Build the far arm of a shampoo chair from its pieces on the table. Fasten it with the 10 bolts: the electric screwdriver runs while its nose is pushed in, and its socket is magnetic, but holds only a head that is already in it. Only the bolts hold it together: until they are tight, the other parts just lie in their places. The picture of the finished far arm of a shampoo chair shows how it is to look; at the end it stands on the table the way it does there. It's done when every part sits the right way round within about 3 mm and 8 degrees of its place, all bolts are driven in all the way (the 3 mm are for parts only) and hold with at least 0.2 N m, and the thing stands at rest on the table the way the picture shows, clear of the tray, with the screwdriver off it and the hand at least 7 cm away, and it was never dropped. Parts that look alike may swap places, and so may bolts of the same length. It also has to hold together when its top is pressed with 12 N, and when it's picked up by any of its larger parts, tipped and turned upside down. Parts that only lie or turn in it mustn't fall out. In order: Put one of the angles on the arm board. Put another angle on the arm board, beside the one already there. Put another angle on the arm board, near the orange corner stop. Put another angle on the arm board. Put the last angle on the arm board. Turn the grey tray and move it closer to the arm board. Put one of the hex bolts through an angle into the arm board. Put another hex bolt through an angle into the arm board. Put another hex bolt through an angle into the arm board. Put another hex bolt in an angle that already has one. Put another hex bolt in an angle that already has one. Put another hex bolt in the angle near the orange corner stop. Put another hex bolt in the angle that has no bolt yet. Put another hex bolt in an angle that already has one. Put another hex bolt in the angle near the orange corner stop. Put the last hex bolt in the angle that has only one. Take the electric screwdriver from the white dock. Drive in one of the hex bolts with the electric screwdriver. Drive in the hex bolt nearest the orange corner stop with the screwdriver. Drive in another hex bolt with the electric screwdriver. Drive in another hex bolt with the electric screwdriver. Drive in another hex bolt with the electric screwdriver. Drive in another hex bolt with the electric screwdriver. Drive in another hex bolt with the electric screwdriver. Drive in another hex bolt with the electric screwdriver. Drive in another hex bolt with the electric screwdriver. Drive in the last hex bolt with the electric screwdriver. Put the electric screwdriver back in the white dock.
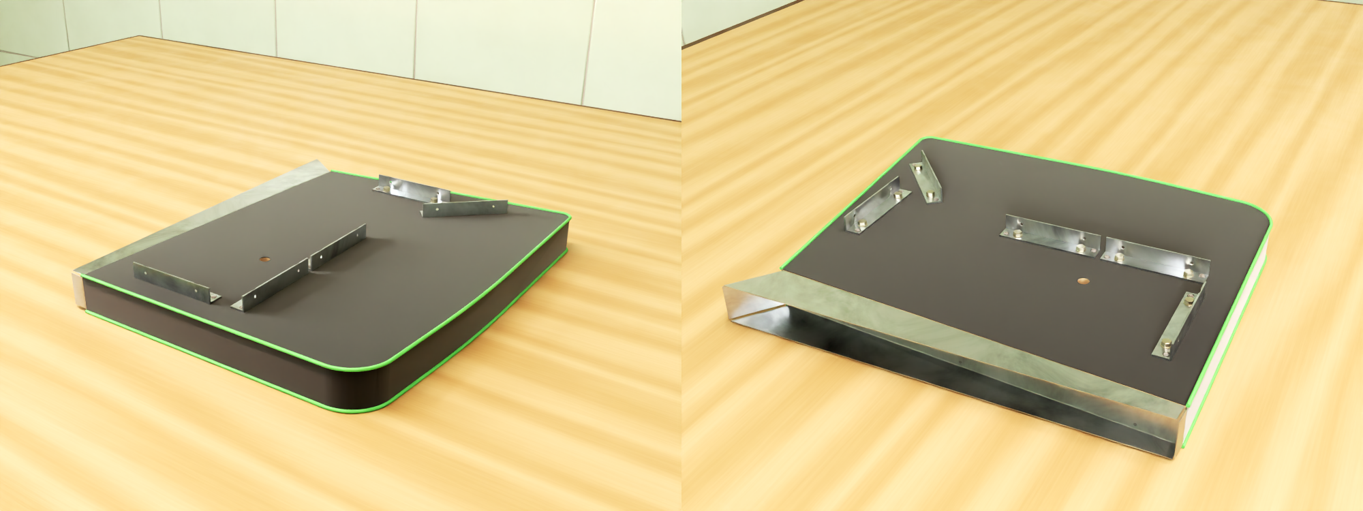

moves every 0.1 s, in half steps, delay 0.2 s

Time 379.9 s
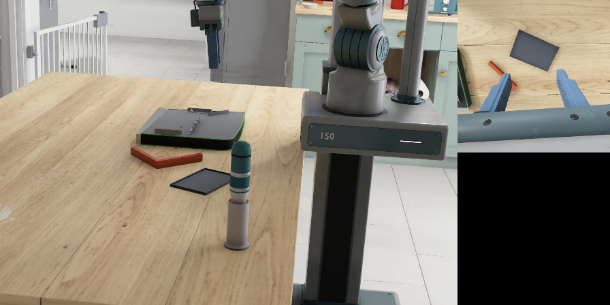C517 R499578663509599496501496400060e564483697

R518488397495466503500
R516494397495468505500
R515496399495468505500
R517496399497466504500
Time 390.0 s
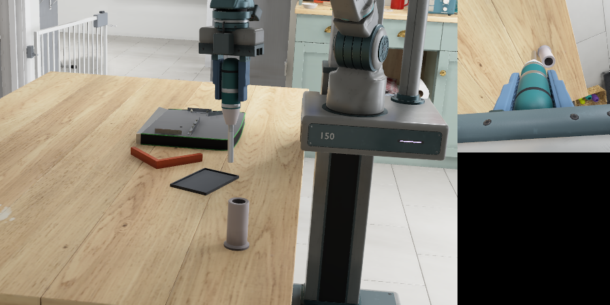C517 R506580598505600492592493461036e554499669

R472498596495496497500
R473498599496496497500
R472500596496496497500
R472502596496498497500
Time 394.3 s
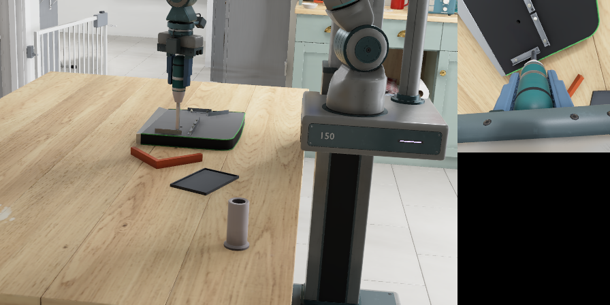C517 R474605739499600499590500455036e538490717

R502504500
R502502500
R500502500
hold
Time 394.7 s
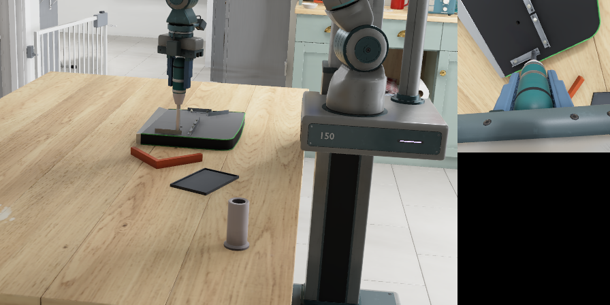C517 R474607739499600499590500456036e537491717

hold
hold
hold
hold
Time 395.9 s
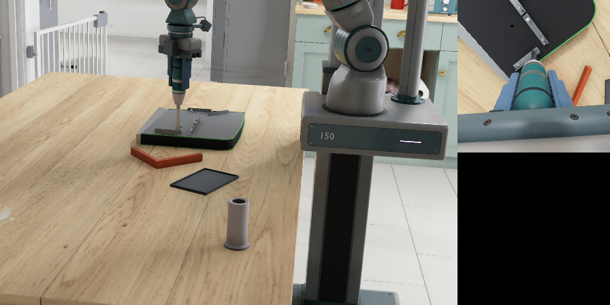C517 R474607739499600499576500435036e536491715

R502500500502538498500
R502500500500538498500
R502500498500538498500
R502500498500538498500
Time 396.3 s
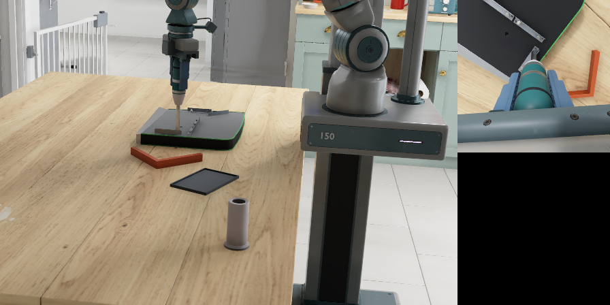C517 R474607738499600500554500416036e536492713

R502500498502538498500
R502500500500538498500
R502500500500538498500
R500500500500538498500
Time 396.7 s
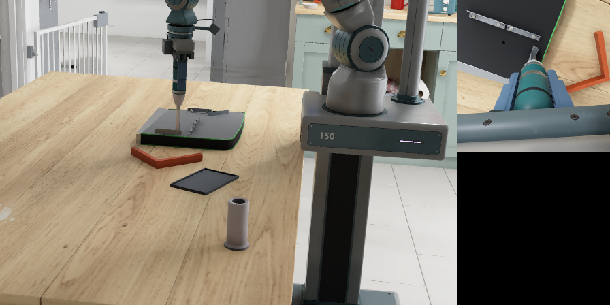C517 R474607738498600500528501404036e536492710

R500500500500538498500
R500500502500536498500
R502500502500536498500
R502498500500530498500
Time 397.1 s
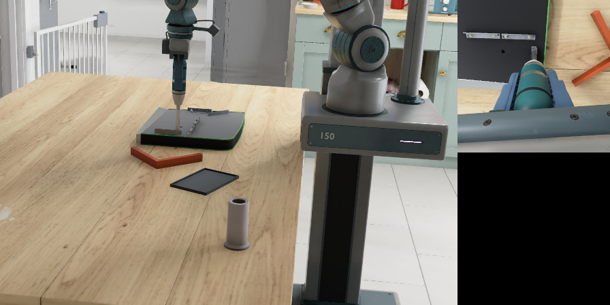C517 R474607738498600500500500400036e535493708

R500498500500516500500
hold
hold
hold
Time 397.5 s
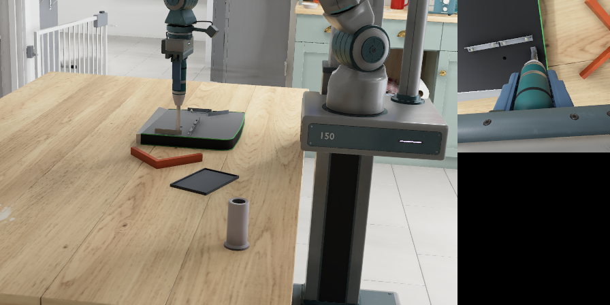C517 R474607738499600501482500402036e534494706

hold
R500500500
R500504500
R502506500
R502510500
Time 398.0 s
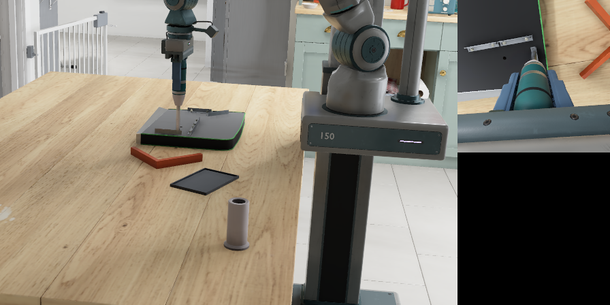C517 R474607738499600500482500402036e534494706

R500510500
hold
R500508500
hold
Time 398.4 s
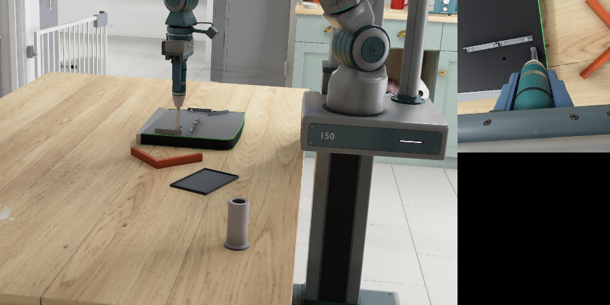C517 R474608738499600500482500402036e533494706

hold
hold
hold
R502508500
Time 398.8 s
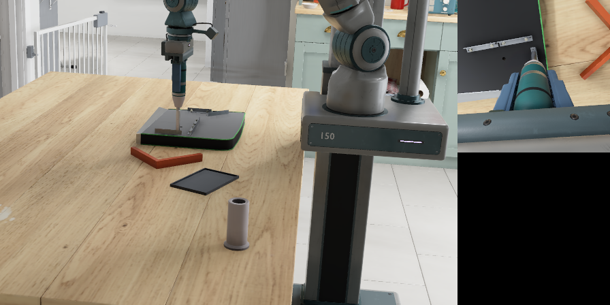C517 R474608738499600500482500402036e533494706

hold
hold
hold
hold
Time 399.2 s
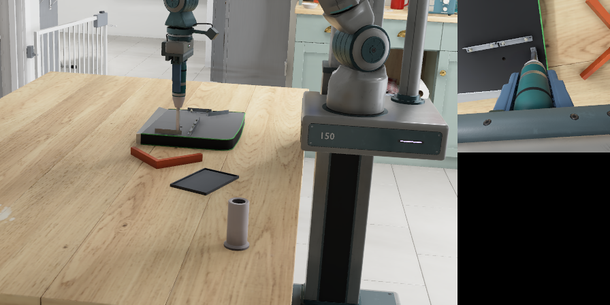C517 R474609738499600500482500402036e533494706

hold
hold
hold
R500508500
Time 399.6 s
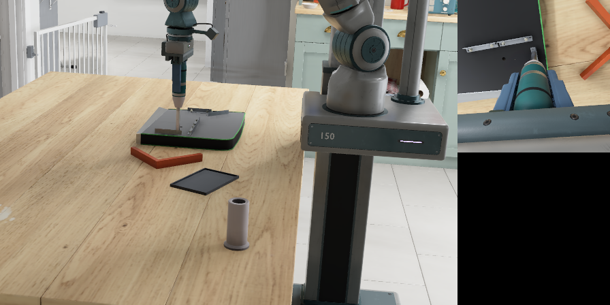C517 R474609738499600500483500402036e533494706

hold
hold
hold
hold
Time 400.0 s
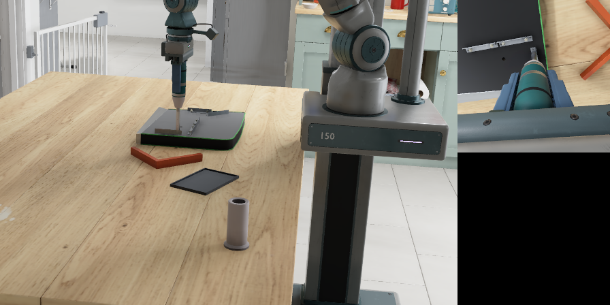C517 R474609738499600500482500402036e533495706

hold
hold
hold
hold
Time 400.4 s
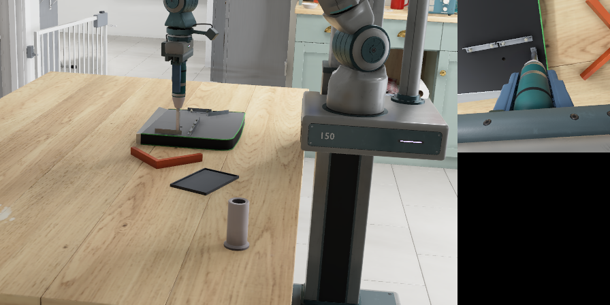C517 R474609738499600500482500402036e533495706

hold
hold
hold
hold
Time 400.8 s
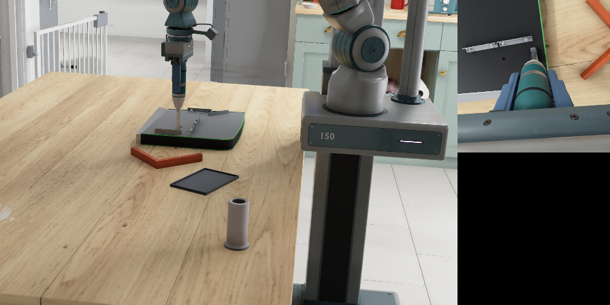C517 R474609738499600500482500402036e533495706

hold
hold
Re501494525
hold
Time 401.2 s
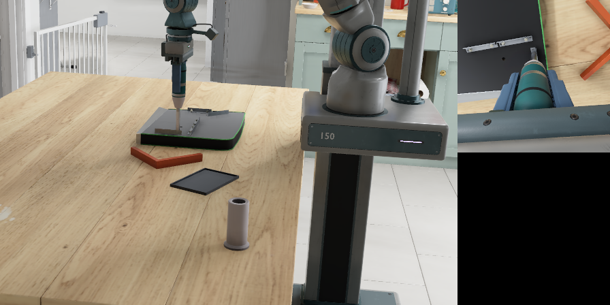C517 R474609738499600500483500402036e533495706

hold
hold
hold
hold
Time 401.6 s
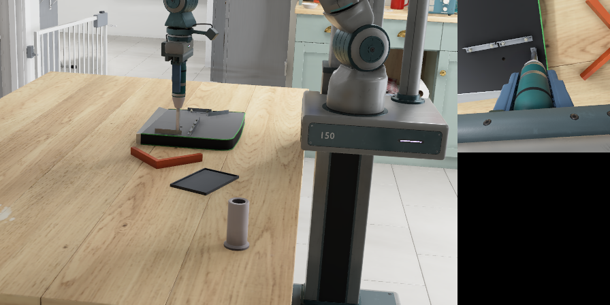C517 R474609738499600500483500402036e533494709

hold
hold
hold
hold
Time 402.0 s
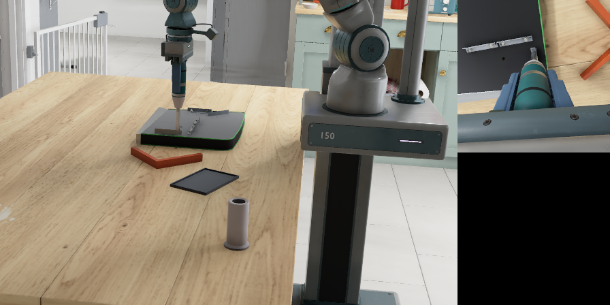C517 R474609738499600500483500402036e533494709

hold
hold
hold
hold
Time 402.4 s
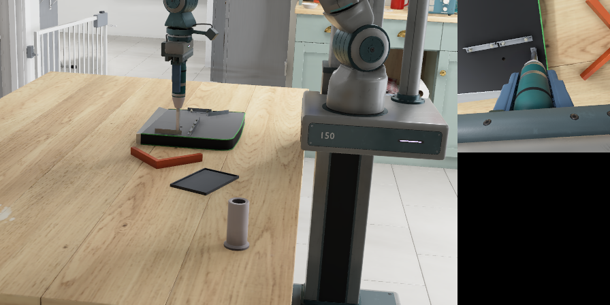C517 R474609738499600500483500402036e533494709

hold
hold
hold
hold
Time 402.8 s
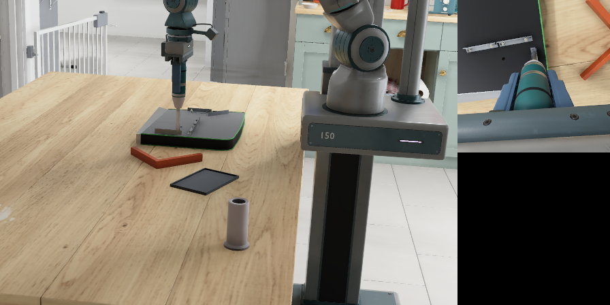C517 R474609738499600500483500402036e533494709

hold
hold
hold
hold
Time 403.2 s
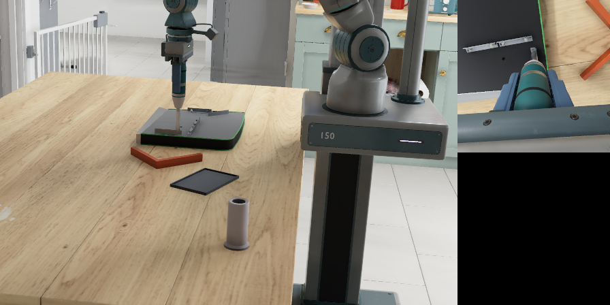C517 R474609738499600500483500402036e533494709

hold
hold
hold
hold
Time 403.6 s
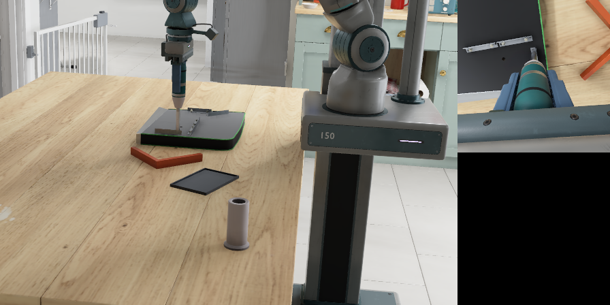C517 R474609738499600500483500402036e533494709

hold
hold
hold
hold
hold
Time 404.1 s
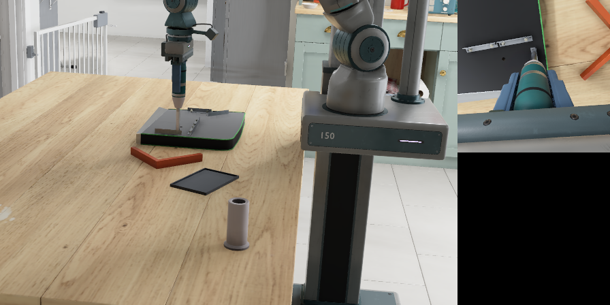C517 R474609738499600500483500402036e533494709

hold
hold
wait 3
R502504500
R502496500
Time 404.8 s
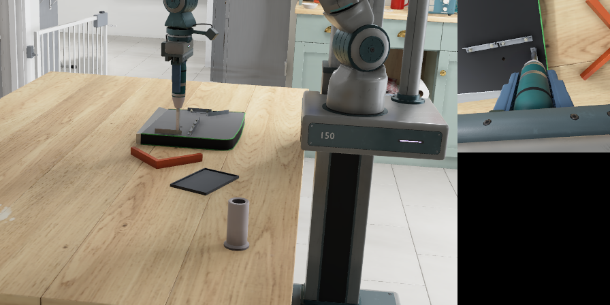C517 R474609738499600500483500402036e533494709

R502486500
R502478500
R498468500
R485464501
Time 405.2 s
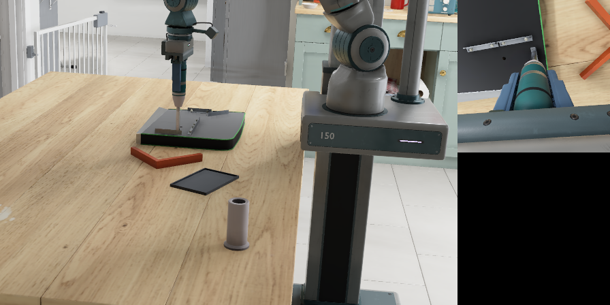C517 R474608738499600500483500402036e534493709

R468468506
R441484508
R424504511498500500500
R443518506
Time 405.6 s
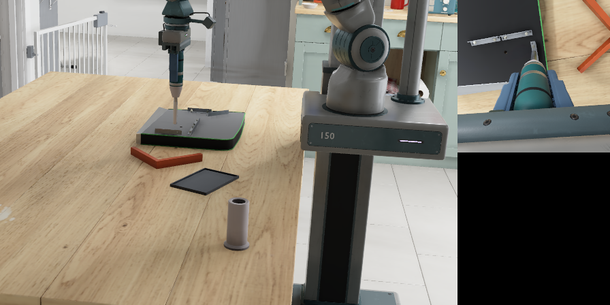C517 R472602738499600501483500402036e536492709

R477518503
R498506500
hold
hold
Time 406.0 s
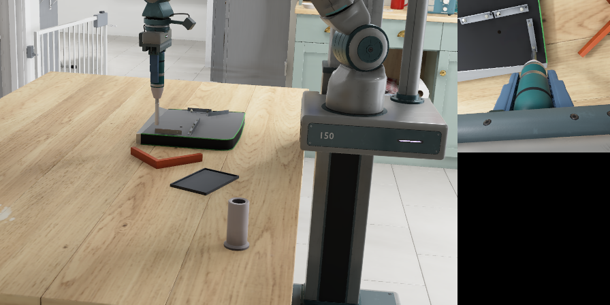C517 R460604740500600500482500402036e526499710

hold
hold
hold
hold
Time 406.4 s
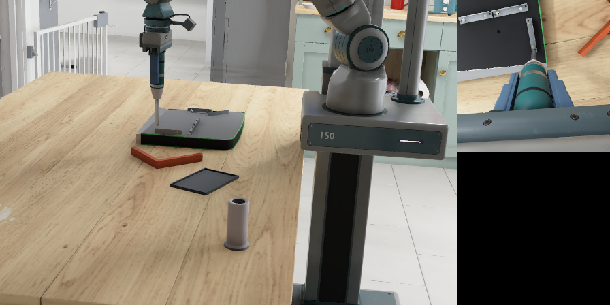C517 R460604739499600500483500402036e526499710

hold
hold
hold
hold
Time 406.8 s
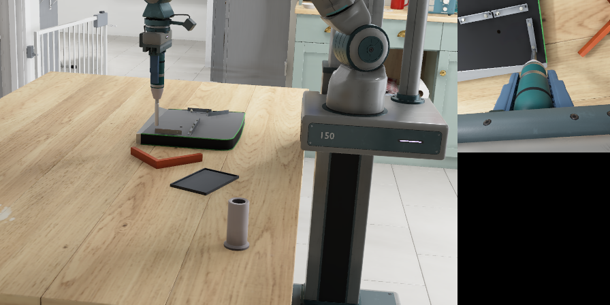C517 R460604739499600500483500402036e526499710

R502500500
R507502497
R513504495502500500500
R511504496
R507504497
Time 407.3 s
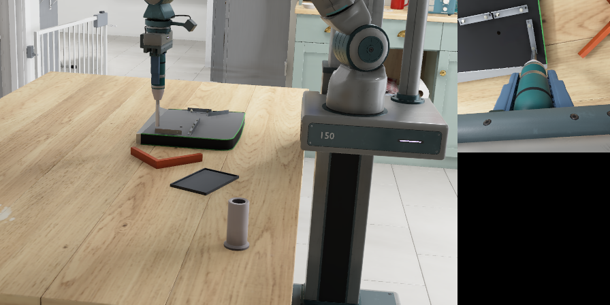C517 R461605739499600500483500402036e527498710

R502506498
R502506498
R502504500
R500504500
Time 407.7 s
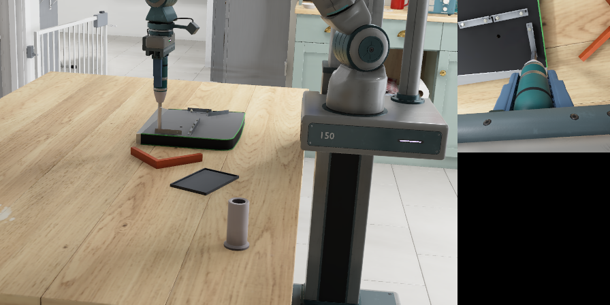C517 R462606739499600501483500402036e527498709

R500504500
R500504500
hold
hold
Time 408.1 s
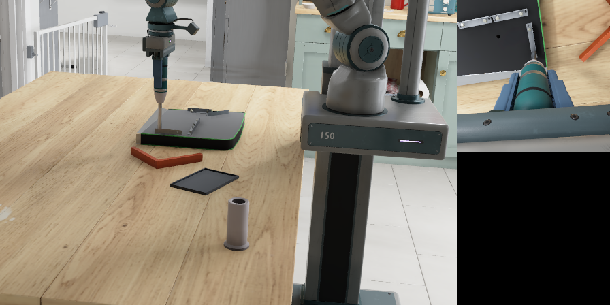C517 R462607739499600500482500402036e527498709

R500504500
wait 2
R500502500
R502498502
hold
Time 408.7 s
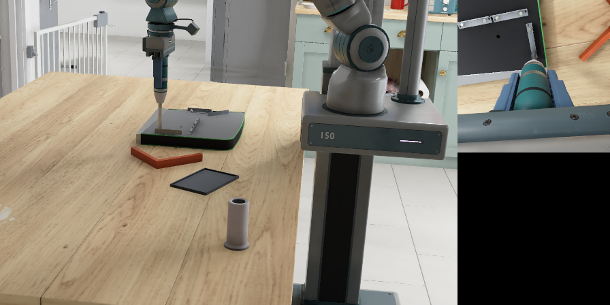C517 R462607739499600500483500402036e527498709

R500498502
hold
R500498500
R502502500
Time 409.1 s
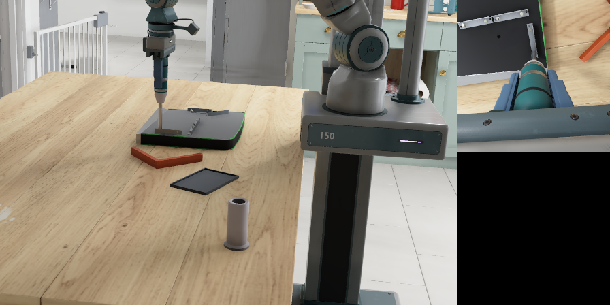C517 R462607739499600501483500402036e527498709

R500504500
hold
hold
hold
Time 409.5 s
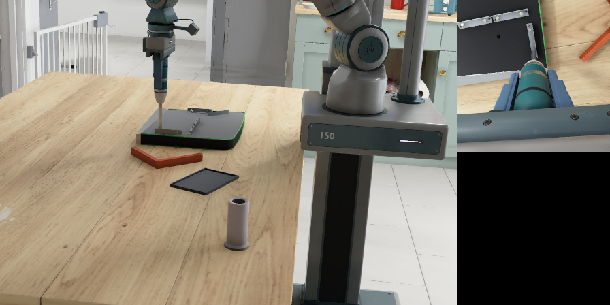C517 R462607739499600500483500402036e527498709

hold
Re502498509
R500502500500506500500
R500502500500520500500
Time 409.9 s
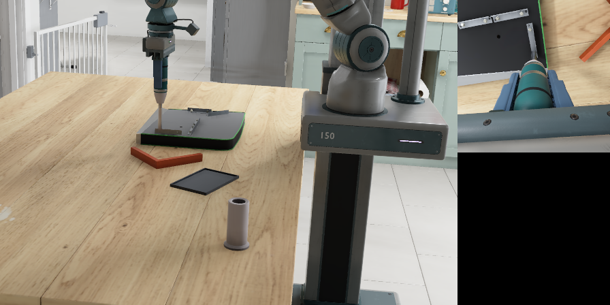C517 R462607739499600500483500402036e526498709

R500502500500532500500
R500502500502538500500
R500502500500540500500
R500502500500540500500
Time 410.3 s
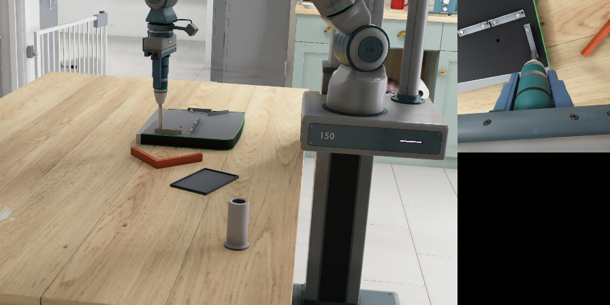C517 R462607739499600500473500404036e526499709

R500502500500538500500
R500502500502538500500
R500502500502538500500
R500502500500538500500
